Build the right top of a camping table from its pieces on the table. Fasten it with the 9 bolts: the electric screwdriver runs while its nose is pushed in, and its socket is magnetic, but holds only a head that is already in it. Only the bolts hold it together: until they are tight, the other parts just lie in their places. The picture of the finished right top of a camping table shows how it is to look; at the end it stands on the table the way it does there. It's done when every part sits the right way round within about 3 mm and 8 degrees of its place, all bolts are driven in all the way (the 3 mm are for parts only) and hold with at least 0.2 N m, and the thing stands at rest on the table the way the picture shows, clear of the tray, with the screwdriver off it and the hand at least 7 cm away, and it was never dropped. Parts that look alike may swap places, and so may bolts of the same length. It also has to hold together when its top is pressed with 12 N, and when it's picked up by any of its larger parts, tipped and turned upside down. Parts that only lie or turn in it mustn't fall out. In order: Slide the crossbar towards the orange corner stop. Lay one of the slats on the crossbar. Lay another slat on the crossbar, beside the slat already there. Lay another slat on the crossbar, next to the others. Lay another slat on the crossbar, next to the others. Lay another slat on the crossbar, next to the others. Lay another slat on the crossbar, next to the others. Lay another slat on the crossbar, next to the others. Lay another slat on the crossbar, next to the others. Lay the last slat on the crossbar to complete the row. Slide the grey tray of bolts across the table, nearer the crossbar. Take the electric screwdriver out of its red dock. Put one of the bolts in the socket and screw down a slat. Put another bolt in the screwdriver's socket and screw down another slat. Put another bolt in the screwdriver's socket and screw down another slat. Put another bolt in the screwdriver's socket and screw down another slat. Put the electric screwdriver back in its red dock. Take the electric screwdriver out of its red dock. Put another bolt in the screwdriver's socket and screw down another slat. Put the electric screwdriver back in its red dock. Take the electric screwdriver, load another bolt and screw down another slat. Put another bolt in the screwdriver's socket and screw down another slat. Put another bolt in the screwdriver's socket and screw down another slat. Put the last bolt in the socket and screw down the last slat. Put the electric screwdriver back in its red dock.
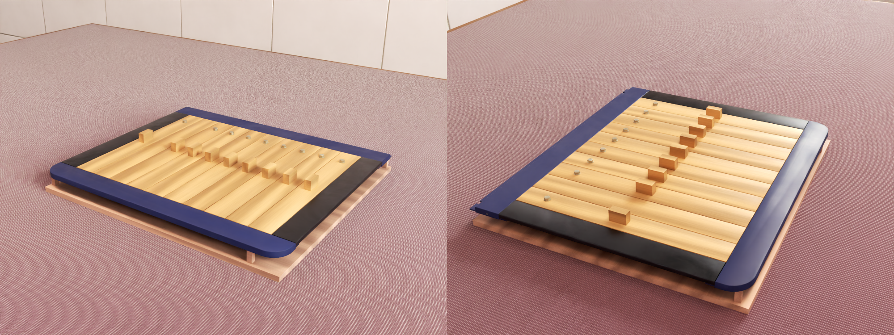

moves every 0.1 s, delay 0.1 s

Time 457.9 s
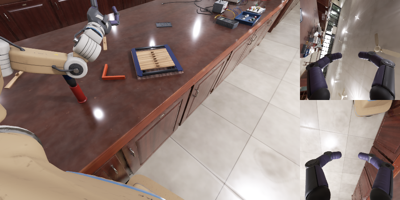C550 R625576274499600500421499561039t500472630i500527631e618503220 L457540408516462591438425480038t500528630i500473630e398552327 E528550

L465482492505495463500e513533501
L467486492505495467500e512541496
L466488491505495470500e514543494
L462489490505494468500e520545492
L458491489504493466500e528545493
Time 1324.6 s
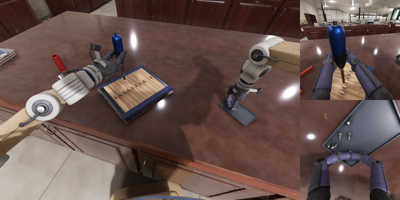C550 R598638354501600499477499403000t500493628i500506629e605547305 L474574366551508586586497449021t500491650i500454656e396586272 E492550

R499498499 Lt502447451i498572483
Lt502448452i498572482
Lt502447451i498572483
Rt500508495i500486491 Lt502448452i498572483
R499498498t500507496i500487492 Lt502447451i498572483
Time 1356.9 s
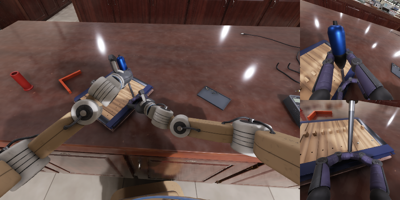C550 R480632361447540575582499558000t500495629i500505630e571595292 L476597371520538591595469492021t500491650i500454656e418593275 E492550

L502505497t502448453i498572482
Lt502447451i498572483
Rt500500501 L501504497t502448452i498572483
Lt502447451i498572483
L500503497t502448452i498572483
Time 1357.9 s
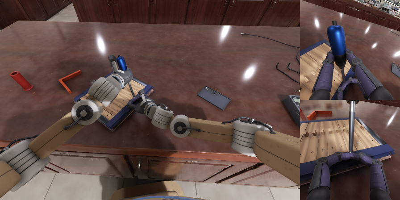C550 R480632361447540575582499558000t500495629i500505630e571595292 L476597371519538591595469492021t500491650i500454656e418594275 E492550

Lt502448453i498572483
Lt502447451i498572483
Lt502448453i498572483
Lt502447451i498572483
Lt502448453i498572483
Lt502447451i498572483
Lt502448453i498572483
Lt502447451i498572483
Lt502448453i498572483
Lt502447451i498572483
Lt502448453i498572483
Lt502447451i498572483
Lt502448453i498572483
Lt502447451i498572483
Lt502448453i498572483
Lt502447451i498572483
Ri500495497 Lt502448453i498572483
Ri500498498 Lt502447451i498572483
Rt500499500i500501500 Lt502448453i498572483
Rt500497500i500503500 Lt502447451i498572483
Rt500494500i500505500 Lt502448452i498572483
Rt500491501i500509500 Lt502447451i498572483
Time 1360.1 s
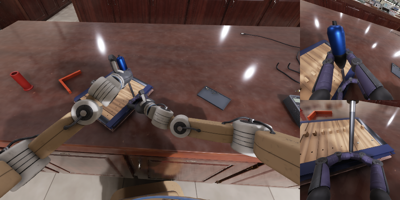C550 R480632361447540575582499558000t500493629i500507630e571595292 L476597371520538591595469492021t500491650i500454656e418594274 E492550

Ri500510501 Lt502448452i498572483
Rt500494501i500509501 Lt502447451i498572483
Rt500498501i500504501 Lt502448453i498572483
Ri500499500 Lt502447451i498572482
Ri500498500 Lt502448453i498572483
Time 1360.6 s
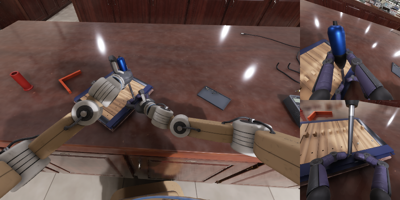C550 R480632361447540575582499558015t500484630i500516630e571595292 L476598371519538590595469493021t500491650i500454656e418594274 E492550

L500497499t502447451i498572483
L499496500t502448453i498572483
L498494502501500501500t502447451i498572483
L498493502502500501500t502448453i498572483
L499492500504501502500t502447451i498572483
L501491498506503504500t502448453i498572483
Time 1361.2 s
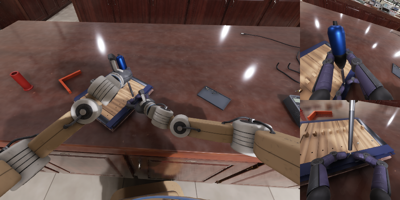C550 R480632361447540575582499558015t500484630i500515630e571595292 L476596372519536591595471491021t500491650i500454656e418593275 E492550

R500497499 L503492495508504506500t502447451i498572483
L505494493510505507500t502448453i498572483e489496502
R500497499e501497504 L506495491511505507500t502447451i498572483
L506497490512506508500t502448453i498572483
L505499490512506508500t502447451i498572483
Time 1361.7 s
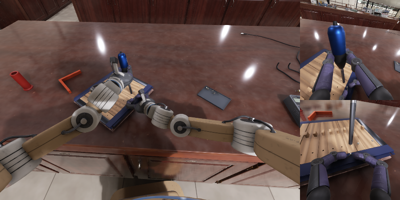C550 R480631361447540575582499558015t500484630i500515630e571595292 L478593369523524594597483480021t500491650i500454656e413592275 E492550

R500498499500499500500 L505500490511505507500t502448453i498572483
L504501492508504505500t502447451i498572483
R501498499 L503501494507503505500t502448453i498572483
L501501497505502503500t502447451i498572483
L500501498503501502500t502448453i498572483
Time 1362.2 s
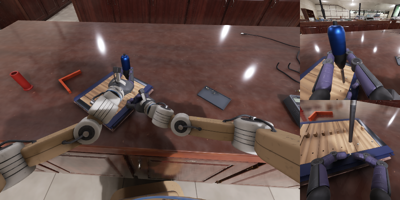C550 R480631361447540575581499558015t500484630i500515630e572594293 L480594366529511595596497471021t500491650i500454656e410593273 E492550

Lt502447451i498572483
Lt502448453i498572483
Lt502447451i498572483
Lt502448452i498572483
Lt502447451i498572483
Lt502448452i498572483
Lt502447451i498572483
Lt502448453i498572483
Lt502447451i498572483
Lt502448453i498572483
Lt502447451i498572483
Lt502448453i498572483
Lt502447451i498572483
Lt502448453i498572483
Lt502447451i498572483
Lt502448453i498572483
Lt502447451i498572483
Lt502448453i498572483
Lt502447451i498572483
Lt502448453i498572483
Lt502447451i498572483
Lt502448453i498572483
Lt502447451i498572483
Lt502448453i498572483
Lt502447451i498572483
Lt502448453i498572483
Lt502447451i498572483
Lt502448453i498572483
Lt502447451i498572483
Lt502448453i498572483
Lt502447451i498572483
Lt502448453i498572483
Lt502447451i498572483
Lt502448453i498572483
Lt502447451i498572483
Lt502448453i498572483
Lt502447451i498572483
Lt502448453i498572483
Lt502447451i498572483
Lt502448452i498572483
Lt502447451i498572483
Lt502448452i498572483
Lt502447451i498572483
Lt502448453i498572483
Lt502447451i498572483
Lt502448453i498572483
Lt502447451i498572483
Lt502448453i498572483
Lt502447451i498572483
Lt502448453i498572483
Lt502447451i498572483
Lt502448453i498572483
Lt502447451i498572483
Lt502448453i498572483
Lt502447451i498572483
Lt502448453i498572483
Lt502447451i498572483
Lt502448453i498572483
Lt502447451i498572483
Lt502448453i498572483
Lt502447451i498572483
Lt502448453i498572483
Lt502447451i498572483
Lt502448453i498572483
Lt502447451i498572483
Lt502448453i498572483
Lt502447451i498572483
Lt502448453i498572483
Lt502447451i498572483
Lt502448453i498572483
Lt502447451i498572483
Lt502448453i498572483
Lt502447451i498572483
Lt502448453i498572483
Lt502447451i498572483
Lt502448452i498572483
Lt502447451i498572483
Lt502448452i498572483
Lt502447451i498572483
Lt502448453i498572483
Lt502447451i498572483
Lt502448453i498572483
Lt502447451i498572483
Lt502448453i498572483
Lt502447451i498572483
Lt502448453i498572483
Lt502447451i498572483
Lt502448453i498572483
Lt502447451i498572483
Lt502448453i498572483
Lt502447451i498572483
Lt502448453i498572483
Lt502447451i498572483
Lt502448453i498572483
Lt502447451i498572483
Lt502448453i498572483
R500497499 L500496499t502447451i498572483
R501495498 L500494499t502448453i498572483
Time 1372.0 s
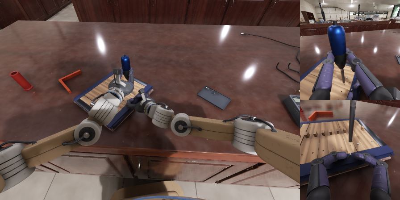C550 R480631361447540575581499558015t500484630i500515630e572594293 L480594366529510595596498471021t500491650i500454656e410593273 E492550

R503491496 L500489499t502447451i498572483e497493505
R504488495501499500500 L500485500t502448453i498572483
R508486494504497497500 L496481502t502447451i498572483
R512485492507493493500 L492480504500499500500t502448453i498572483
R515486492510489488500 L486480507500497500500t502447451i498572483
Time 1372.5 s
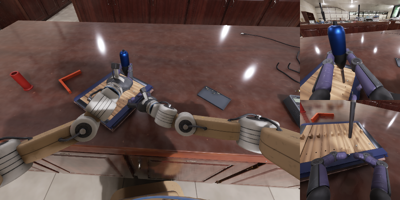C550 R482626359446539574579495561015t500484630i500515630e575593293 L478589367529510595596498471021t500491650i500454656e409591274 E492550

R517489493513485484500 L482482509501497500500t502448453i498572483
R519493495517481481500 L477485512501496501500t502447451i498572483
R521496497520478478500e529474511 L472486515500495501500t502448453i498572483e489489504
R522497498522476476500 L469486517500494500500t502447451i498572483
R521497498523476475500 L467487517500494500500t502448453i498572483
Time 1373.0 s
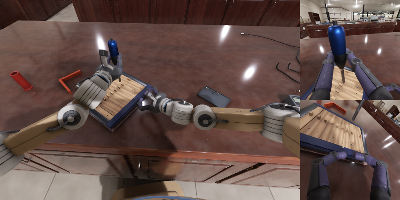C550 R493622356435538565543448574015t500484630i500515630e592582298 L465581375521510597598498479021t500491650i500454656e403586276 E492550

R521497498524475475500 L468486517501494500500t502447451i498572483
R522497498525473474500 L468486517501494500500t502448453i498572483e492489505
R523497498526472473500 L468486518500494500500t502447451i498572483
R523497498526472473500e514468507 L468486518500494500500t502448452i498572483
R522497497526472474500 L468486517500494500500t502447451i498572483
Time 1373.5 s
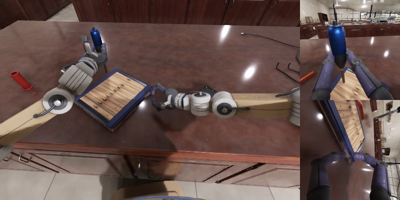C550 R504622355427545551478414545015t500484630i500515630e603567301 L448575385511509599599498490021t500491650i500454656e399581278 E492550

R520496498525473475500 L468485517500494500500t502448452i498572483
R520497498523473476500 L470486516500494500500t502447451i498572482
R521496498524472476500 L470486516500494500500t502448453i498572482
R521496497524472477500 L471487515500495500500t502447451i498572483e498487507
R520496497523473478500 L470486515501495500500t502448452i498571483
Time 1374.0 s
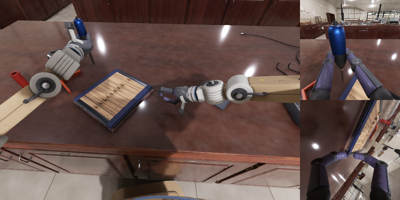C550 R514621354427557538436424491015t500484630i500515630e607557301 L434569394501509600600497499021t500491650i500454656e398577280 E492550

R520496498521472478500e499475505 L472487514501495500500t502447451i498571483
R520496498521471478500 L477490512500495501500t502448452i498571483
R519496498520471479500 L483491509t502447451i498572483
R519496497519471480500 L489492505500498500500t502448453i498572483
R520497497519469479500e491475505 L493495501t502447451i498571483
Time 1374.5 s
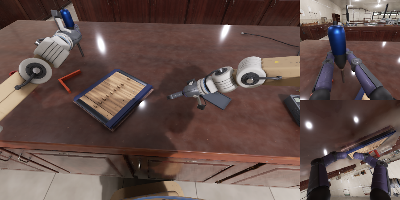C550 R525619353435571527434466433015t500484630i500515630e609544302 L422564401494509599600498506021t500491650i500454656e397572282 E492550

R522497497519468478500 Lt502448453i498572483
R524496498519464477500e491480504 Lt503447451i498572482
R525497497517463477500e492487503 Lt502448453i498572483e502498502
R524496497516462478500 L500498499t503447451i498572483
R522495497514463479500e488487506 Lt502448453i498572483
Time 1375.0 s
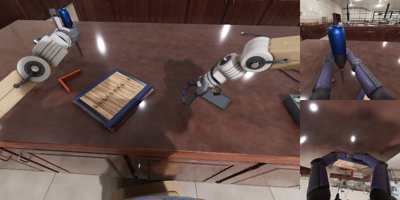C550 R539619351455588517491515401015t500484630i500515630e606532303 L421564401494509599600497507021t500491650i500454656e397571283 E492550

R521497497512463479500 Lt503447451i498572483
R520497497510463480500e483491507 Lt502448453i498572483
R521498497508463481500e483495507 Lt503447451i498572483
R520497497505464482500 Lt503448453i498572482
R519495497503464483500e480494508 Lt503447451i498571483
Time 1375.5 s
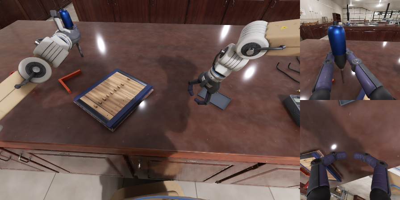C550 R549618350476596511553522418015t500484630i500515630e601528305 L421564401494509599600497507021t500491650i500454656e398572283 E492550

R521497496501463483500 Lt503448453i498572483
R519498497500466486500e481499508 Lt503447451i498572483
R516497498499472488500e483501507 Lt503448453i498572483
R513498497498479491500e487504506 Lt503447451i498571483
R509498497499485494500 Lt503448453i498571483
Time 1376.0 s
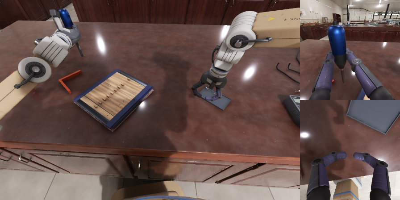C550 R560618349498600502594503466015t500484630i500515630e593525308 L421564401494509599600497507021t500491650i500454656e398571283 E492550

R505498498499491496500 Lt503447451i498572483
Lt503448453i498572483
Lt503447451i498572483
Lt503448453i498571483
Lt503447451i498571483
Lt503448453i498572483
Lt503447451i498572483
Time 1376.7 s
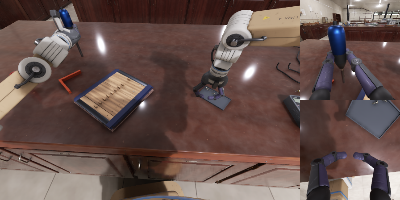C550 R562618349501600501596499474015t500484630i500515630e591525309 L421564401494509599600497507021t500491650i500454656e398571283 E492550

Lt503448453i498572483 B502506502
Lt503447451i498571483 B505517507
Lt503448453i498571483 B508530513
Lt503447451i498572483 B510542518
Lt503448453i498572483 B513551522
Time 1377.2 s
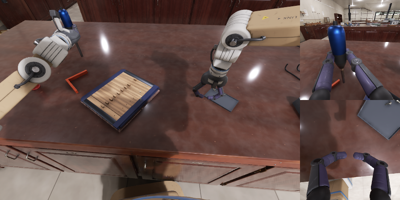C550 R561618349501600501596499474015t500484630i500515630e592525308 L420564401493509599600497507021t500491650i500454656e399571283 E492550

Lt503447451i498572483 B515560525
Lt503448453i498571483 B515562526
Lt503447451i498571483 B515563527
Lt503448453i498572483 B515561527
R500498498 Lt503447451i498572483 B514556524
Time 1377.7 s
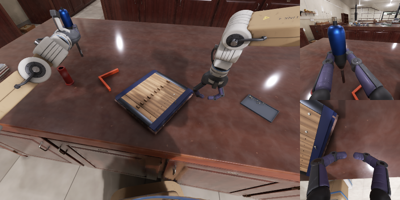C550 R562618349501600501596499474015t500484630i500515630e591525309 L421564401494509599600497507021t500491650i500454656e398571283 E492550

Lt503448453i498572483 B512545519
Lt503447451i498571483 B509535515
Lt503448453i498571483 B505522510
Lt503447451i498572483
Lt503448453i498572483
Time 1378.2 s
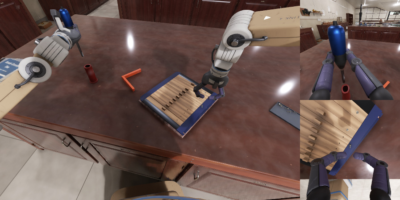C550 R562618349502600501596499474015t500484630i500515630e593525308 L422564401494509599600497507021t500491650i500454656e399571283 E492550

Lt503447451i498572483
Lt503448453i498571483
Lt503447451i498571483
Lt503448453i498572483
Lt503447451i498572483
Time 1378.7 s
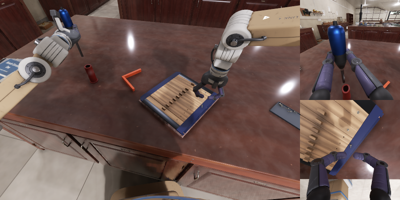C550 R561618349501600501596499474015t500484630i500515630e591525309 L421564401494509599600497507021t500491650i500454656e398571283 E492550

Lt503448453i498572483
Lt503447451i498571483
Lt503448453i498571483
Lt503447451i498572483
Lt503448453i498572483
Lt503447451i498572483
Lt503448453i498571483
Lt503447451i498571483
Lt503448453i498572483
Lt503447451i498572483
Lt503448453i498572483
L500499498t503447451i498571483
L500501498t503448453i498571483
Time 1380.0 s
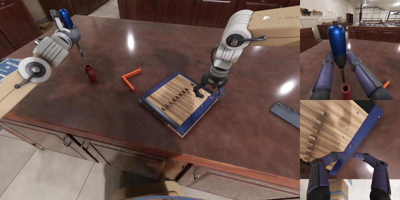C550 R561618349501600501596499474015t500484630i500515630e591525309 L421564401494509599600497507021t500491650i500454656e398571283 E492550

L500504498t503447451i498572483
L501509498t503448453i498572483
L501512498t503447451i498572483
L501513498t503448453i498571483
L501512497t503447451i498571483
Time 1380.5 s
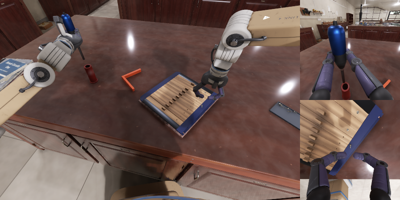C550 R561618349501600501596499474015t500484630i500515630e591525309 L421570401494509599600497507021t500491650i500454656e398574282 E492550

L501509497t503448453i498572483
L500503498t503447451i498572483
L500500499t503448453i498572483
Lt503447451i498571483
L500498498t503448453i498571483
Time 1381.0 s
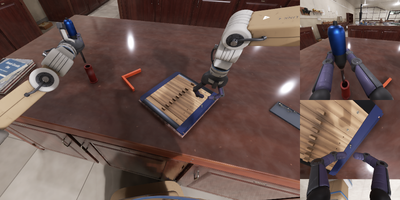C550 R561618349501600501596499474015t500484630i500515630e591525309 L421573401494509599600497507021t500491650i500454656e399575281 E492550

Lt503447451i497572483
Lt503448453i497572483
Lt503447451i497572483
Lt503448453i497571483
Lt503447451i497571483
Lt503448453i497572483
Lt503447451i497572483
Lt503448453i497572483
Lt503447451i497571483
Lt503448452i497571483
L500500499t503447451i497572483
L501502499500499500500t503448453i497572483
L501506499t503447451i497572483
L502510500t503448453i497571483
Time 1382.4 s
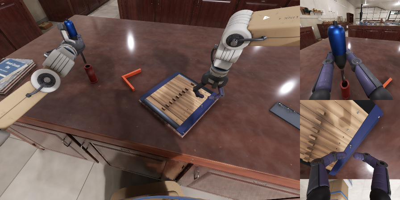C550 R561618349501600501596499474015t500484630i500515630e591525309 L421574401493509599600497508021t500491650i500454656e399576281 E492550

L501515499t503447451i497571483
L500518498t503448453i497572483e506503501
L500523498t503447451i497572483
L500526498t503448453i497572483
L501530498t503447451i497571483
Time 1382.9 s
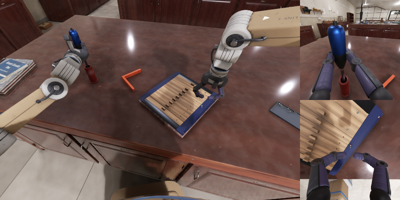C550 R561618349501600501596499474015t500484630i500515630e591525309 L422585401493509599600497508021t500491650i500454656e402579281 E492550

L501529498t503448453i497571483
L500527498t503447451i497572483
L500520498t503448453i497572483
L500513498t503447451i497572483
L500506498t503448453i497571483
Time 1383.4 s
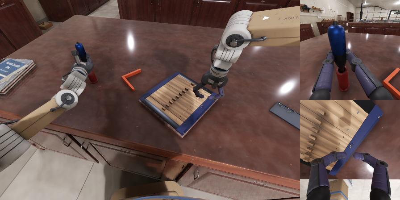C550 R561618349501600501596499474015t500484630i500515630e591525309 L422599401493509599600497507021t500491650i500454656e408584280 E492550

Lt503447451i497571483
L500498498499500501500t503448453i497572483
Lt503447451i497572483
Lt503448453i497572483
L499498499t503447451i497571483
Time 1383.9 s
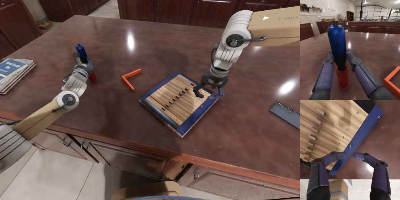C550 R561618349501600501596499474015t500484630i500515630e591525309 L422601401493510599600498507021t500491650i500454656e409584280 E492550

Lt503448452i497571483
L500500498t503447451i497572483
L501501498t503448453i497572483
L500502498t503447451i497572483
L500502498t503448453i497571483
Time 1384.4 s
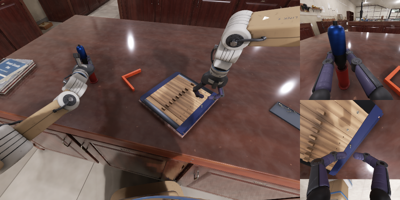C550 R561618349501600501596499474015t500484630i500515630e591525309 L422602401493510599600498507021t500491650i500454656e409584280 E492550

L500502498t503447451i497571483
L500501498t503448453i497572483
L500500499t503447451i497572483
L500500499t503448453i497572483
L500500498t503447451i497571483
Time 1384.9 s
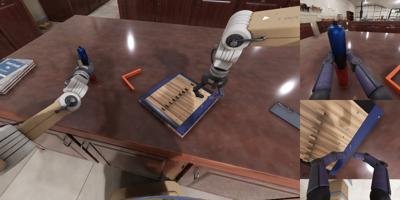C550 R561618349501600501596499474015t500484630i500515630e591525309 L422604402493510599600498508021t500491650i500454656e411585280 E492550

L500500498t503448453i497571483
L500500498t503447451i497572483
L500500498t503448453i497572483
Lt503447451i497572483
Lt503448453i497572483
L500498498t503447451i497572483
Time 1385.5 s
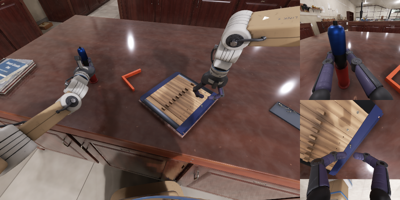C550 R561618349501600501596499474015t500484630i500515630e591525309 L422605402493510599600498507021t500491650i500454656e411585280 E492550

Lt503448453i497572483
Lt503447451i497572483
Lt503448453i497571483
Lt503447451i497572483
Lt503448453i497572483
Lt503447451i497572483
Lt503448453i497572483
Lt503447451i497572483
Lt503448453i497572483
Lt503447451i497572483
Lt503448453i497571483
Lt503447451i497571483
Lt503448453i497572483
Lt503447451i497572483
Lt503448453i497572483
Lt503447451i497572483
Lt503448453i497572483
Lt503447451i497572483
Lt503448453i497571483
Lt503447451i497572483
Lt503448453i497572483
Lt503447451i497572483
Lt503448453i497572483
Lt503447451i497572483
Lt503448453i497572483
Lt503447451i497572483
Lt503448452i497571483
Lt503447451i497571483
Lt503448453i497572483
Lt503447451i497572483
Lt503448453i497572483
Lt503447451i497572483
Lt503448453i497572483
Lt503447451i497572483
Lt503448453i497572483
Lt503447451i497571483
Lt503448453i497571483
Lt503447451i497572483
Lt503448453i497572483
Lt503447451i497572483
Lt503448453i497572483
Lt503447451i497572483
Lt503448452i497571483
Lt503447451i497571483
Lt503448452i497572483
Lt503447451i497572483
Lt503448453i497572483
Lt503447451i497572483
Lt503448453i497572483
Lt503447451i497571483
Lt503448453i497571483
Lt503447451i497572483
Lt503448453i497572483
Lt503447451i497572483
Lt503448453i497572483
R500500498 Lt503447451i497571483
R500503498 Lt503448453i497571483
R500509498 Lt503447451i497572483
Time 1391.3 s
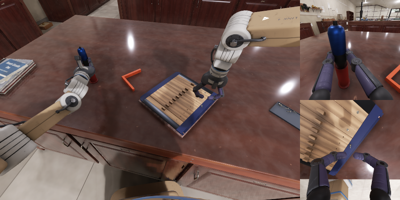C550 R561619349501600501596499474015t500484630i500515630e591526309 L422604402493510599600498507021t500491650i500454656e411585280 E492550

R500515497 Lt503448453i497572483
R500519497 Lt503447451i497572483
R501519497 Lt503448453i497571483
R501516498 Lt503447451i497572483
R501510498 Lt503448453i497572483
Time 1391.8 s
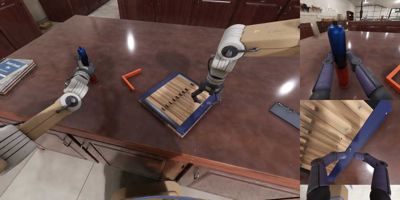C550 R562627348502600501596499474015t500484630i500515630e591530310 L422604402493510599600498507021t500491650i500454656e411585280 E492550

R500505498 Lt503447451i497572483
Lt503448453i497572483
Lt503447451i497571483
Lt503448452i497571483
Lt503447451i497572483
R500498498500499501500 Lt503448453i497572483
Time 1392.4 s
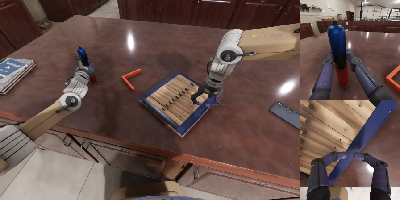C550 R562630348501600501596499474015t500484630i500515630e591533311 L422604402493510599600498507021t500491650i500454656e411585280 E492550

Lt503447451i497572483
R500498499500500500500 Lt503448453i497571483
Lt503447451i497572483
Lt503448453i497572483
Lt503447451i497572483
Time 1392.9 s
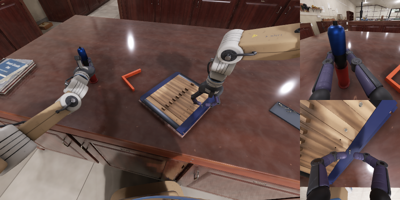C550 R562630348501600501597499474015t500484630i500515630e591533311 L422604402493510599600498507021t500491650i500454656e411585280 E492550

Lt503448453i497571483
Lt503447451i497572483
Lt503448453i497572483
Lt503447451i497572483
Lt503448453i497572483
Lt503447451i497571483
Lt503448453i497571483
Lt503447451i497572483
Lt503448453i497572483
Lt503447451i497572483
Lt503448452i497571483
Lt503447451i497571483
Lt503448452i497572483
Lt503447451i497572483
Lt503448453i497572483
Lt503447451i497572483
Lt503448453i497571483
Lt503447451i497571483
Lt503448453i497572483
Lt503447451i497572483
Lt503448453i497572483
Lt503447451i497571483
Lt503448453i497571483
R499499498 Lt503447451i497572483
R499500498 Lt503448453i497572483
R499501499 Lt503447451i497572483
R500502499e499509501 Lt503448453i497571483
R500503498 Lt503447451i497571483e505499502
R500503498e499508501 Lt503448453i497572483
R499502500 Lt503447451i497572483e506495502
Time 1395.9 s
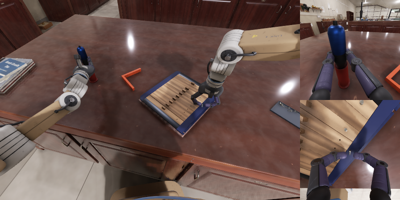C550 R562630348501600501597499474015t500484630i500515630e591534311 L422603401493510599600498507021t500491650i500454656e411585280 E492550

R500503498 Lt503448453i497572483
R500499500 Lt503447451i497572483
R501502498 Lt503448452i497571483
R500500498 Lt503447451i497572483
R500500498 Lt503448453i497572483
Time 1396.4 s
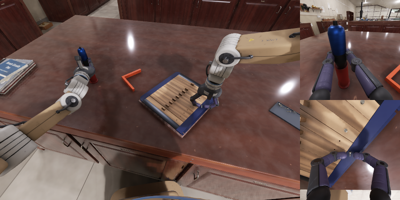C550 R562633348501600501597499474015t500484630i500515630e591535311 L422605402493510599600498507021t500491650i500454656e411585280 E492550

R500501498 Lt503447451i497572483
Lt503448453i497570483
R500498499 Lt503448451i497570483
Lt503448453i497570482
Lt503448451i497570483
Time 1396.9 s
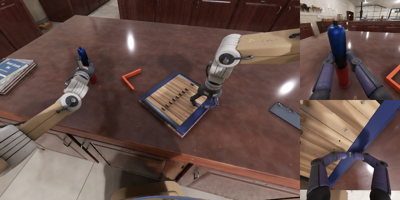C550 R562633348501600501597499474014t500484630i500515630e591536311 L422605402493510599600498507019t500491650i500456657e411585280 E492550

R500499498 Lt503448453i497570483
Lt503448451i497570482
Lt503448453i497570482
Lt503448451i497569482
Lt503448453i497569482
Lt503448451i497569482
Lt503448453i497569482
